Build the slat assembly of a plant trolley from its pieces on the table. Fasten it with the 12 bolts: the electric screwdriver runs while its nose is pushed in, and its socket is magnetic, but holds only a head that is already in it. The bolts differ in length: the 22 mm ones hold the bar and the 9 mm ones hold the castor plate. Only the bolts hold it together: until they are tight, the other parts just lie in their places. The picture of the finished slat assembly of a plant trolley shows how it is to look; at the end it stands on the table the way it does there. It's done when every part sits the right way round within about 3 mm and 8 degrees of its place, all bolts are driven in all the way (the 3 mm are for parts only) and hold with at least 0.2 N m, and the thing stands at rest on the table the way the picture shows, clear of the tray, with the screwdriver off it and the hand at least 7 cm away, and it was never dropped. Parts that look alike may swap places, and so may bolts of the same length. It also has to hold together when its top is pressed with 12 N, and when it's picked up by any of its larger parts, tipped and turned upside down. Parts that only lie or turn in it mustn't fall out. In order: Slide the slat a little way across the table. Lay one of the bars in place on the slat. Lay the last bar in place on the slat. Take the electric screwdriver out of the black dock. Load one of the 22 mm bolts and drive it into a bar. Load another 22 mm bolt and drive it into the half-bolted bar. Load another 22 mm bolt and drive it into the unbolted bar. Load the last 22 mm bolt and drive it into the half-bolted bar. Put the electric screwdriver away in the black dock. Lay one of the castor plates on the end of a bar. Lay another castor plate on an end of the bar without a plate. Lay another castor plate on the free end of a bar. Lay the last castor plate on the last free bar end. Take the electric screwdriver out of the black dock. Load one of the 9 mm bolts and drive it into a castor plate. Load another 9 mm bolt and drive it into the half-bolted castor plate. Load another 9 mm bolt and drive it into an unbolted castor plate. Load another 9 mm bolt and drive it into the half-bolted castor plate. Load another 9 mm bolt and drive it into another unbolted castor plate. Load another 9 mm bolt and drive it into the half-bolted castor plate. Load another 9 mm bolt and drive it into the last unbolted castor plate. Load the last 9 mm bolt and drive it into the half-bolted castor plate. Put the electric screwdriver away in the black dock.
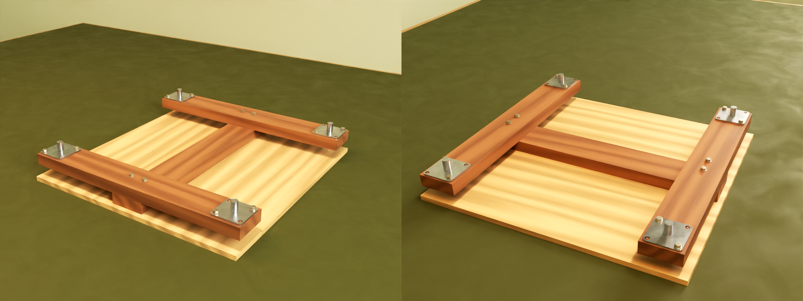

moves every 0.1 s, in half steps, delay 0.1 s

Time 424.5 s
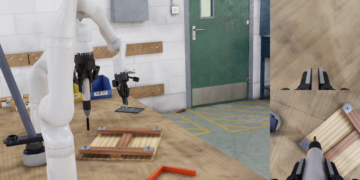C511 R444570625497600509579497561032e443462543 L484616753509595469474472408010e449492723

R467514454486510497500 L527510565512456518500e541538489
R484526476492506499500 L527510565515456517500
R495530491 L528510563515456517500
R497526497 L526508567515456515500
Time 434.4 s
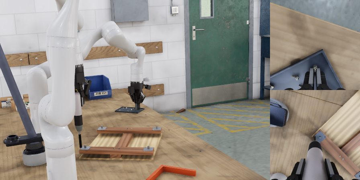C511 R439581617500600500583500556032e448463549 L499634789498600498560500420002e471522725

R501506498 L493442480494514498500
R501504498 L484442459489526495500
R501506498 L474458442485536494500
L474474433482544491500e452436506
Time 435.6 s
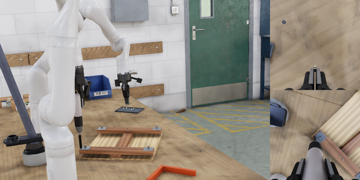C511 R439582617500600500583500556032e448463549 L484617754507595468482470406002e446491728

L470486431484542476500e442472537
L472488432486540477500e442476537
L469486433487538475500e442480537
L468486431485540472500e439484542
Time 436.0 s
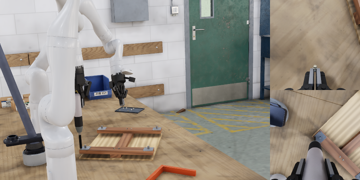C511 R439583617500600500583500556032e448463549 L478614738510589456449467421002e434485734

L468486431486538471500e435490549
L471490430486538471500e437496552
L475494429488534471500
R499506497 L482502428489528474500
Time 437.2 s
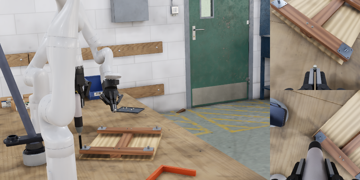C511 R439583617500600500583500556032e448463549 L469614709516577438411483457002e419484748

hold
hold
hold
R499506497
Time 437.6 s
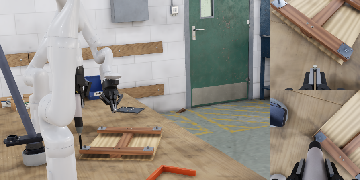C511 R439583617500600500583500556032e448463549 L469614709516577438411483457002e419484748

hold
hold
hold
hold
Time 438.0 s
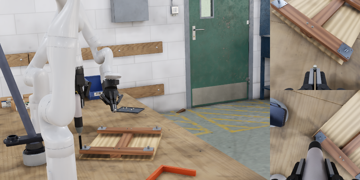C511 R438583617500600500583500556032e448463550 L469614709516577438411483457002e419484748

R501506498
hold
hold
hold
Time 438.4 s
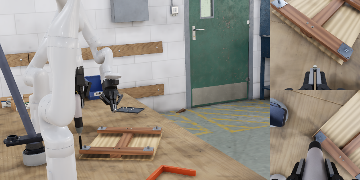C511 R439583617500600500583500556032e449463550 L469614709516577438411483457002e419484748

hold
hold
hold
hold
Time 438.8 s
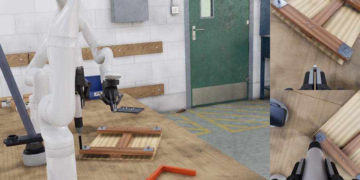C511 R439583617500600500583500556032e449463550 L469614709516577438411483457002e419484748

R501506498
hold
R499506497
hold
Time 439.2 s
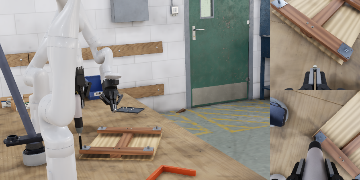C511 R439584617500600500583500556032e449463550 L469614709516577438411483457002e419484748

R499506497
hold
R501506498
hold
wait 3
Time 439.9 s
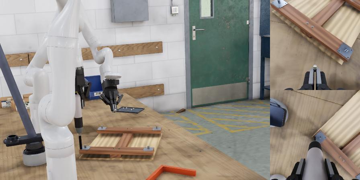C511 R439584617500600500583500556032e449463550 L469614709516577438411483457002e419484748

hold
hold
hold
hold
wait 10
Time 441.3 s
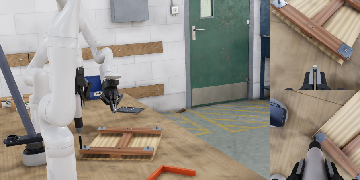C511 R439584617500600500583500556032e449463550 L469614709516577438411483457002e419484748

hold
hold
hold
hold
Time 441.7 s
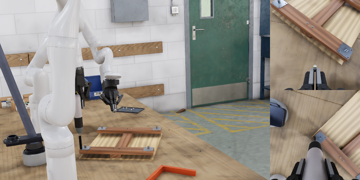C511 R439584617500600500583500556032e449463550 L469614709516577438411483457002e419484748

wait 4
R501504498
R500498500
R500496500500498500500
R501496498500492500500
R501496498500490500500
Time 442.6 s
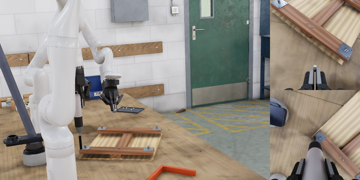C511 R439583617500600500581500558032e449463549 L469614709516577438411483457002e419484748

R500494500500494500500
R499492502
R499490502500498500500
R500488500
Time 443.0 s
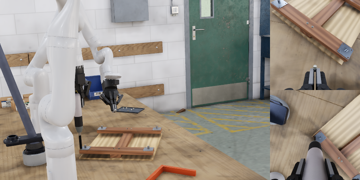C511 R439582617499600500579500561032e448463549 L469614709516577438411483457002e419484748

R500486500
R501478503500502500500
R504464506
R517460522506508502500
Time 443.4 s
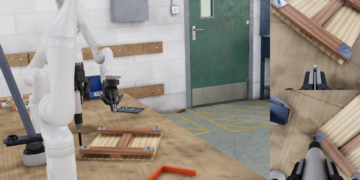C511 R439577617499600500580500560032e446463547 L469614709516577438411483457002e419484748

R536466549515516506500
R552478569518522508500
R556486575520522510500
R557490577521524511500
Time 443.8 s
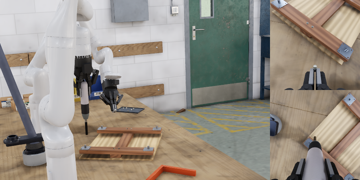C511 R447572628496599511586498550032e447463546 L469614709516577438411483457002e419484748

R558488580523524512500
R556488579521524511500e549510513
R557488577521524513500
R555488577522524515500
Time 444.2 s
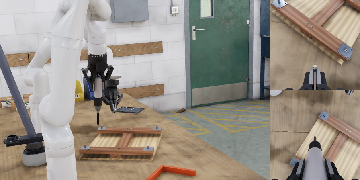C511 R461570647489595529595501532032e459466551 L469614709516577438411483457002e419484748

R557488577522522515500
R557488577521522517500
R556488579520522519500
R552492578518520518500
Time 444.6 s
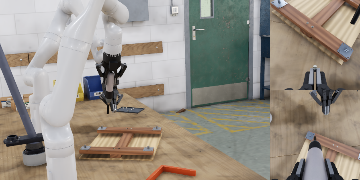C511 R472569661484589543598508518032e468469554 L469614709516577438411483457002e419484748

R548498574517518516500
R531508560514514512500
R511520541508508508500
R498524527
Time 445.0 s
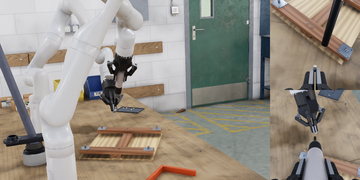C511 R481571676481582554598518507032e482476561 L469614709516577438411483457002e419484748

R492522518503500499500
R494516510
R495510507
R498502504
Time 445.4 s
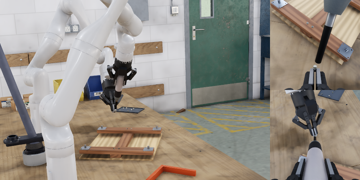C511 R480575679481582555598518507032e483478565 L469614709516577438411483457002e419484748

L500498500
hold
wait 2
L500502500
hold
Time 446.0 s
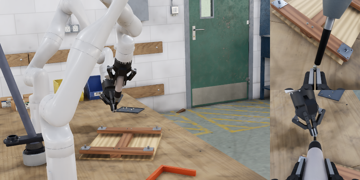C511 R479575679481582555598518508032e483478565 L469614709516577438411483457002e419484748

hold
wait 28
L501498498
L502496496
L502496496
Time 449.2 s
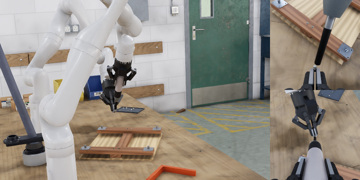C511 R479575679481582555598518508032e483478565 L469614709516577438411483457002e419484748

L502496496
L501494498
L499494497
hold
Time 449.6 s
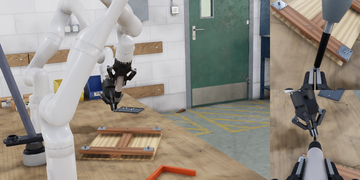C511 R479575679481582555598518508032e483478565 L469613708516577438411483457002e419483747

L497498497501502498500
L497498497502504494500
L496498498502508490500
R502500501502494496500 L498498499503510486500
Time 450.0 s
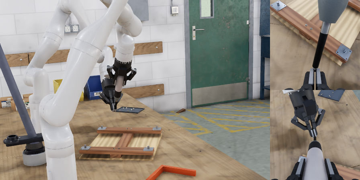C511 R479575679481581555598518508032e483478565 L469612708517577439410486458002e417483747

R502500501505480487500 L501498498503510486500
R502500501508472480500 L504498500505510487500
R500500500508472480500 L503498499503510488500
R499500502508474482500 L503498499502508490500
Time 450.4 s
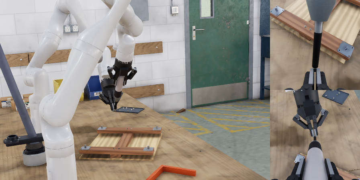C511 R480575679480581555597509521032e485479564 L469612708519577440407495464002e416482748

R501500503507476483500 L500498500
R502500501506478485500
R500500500506478485500
R502498501504486491500
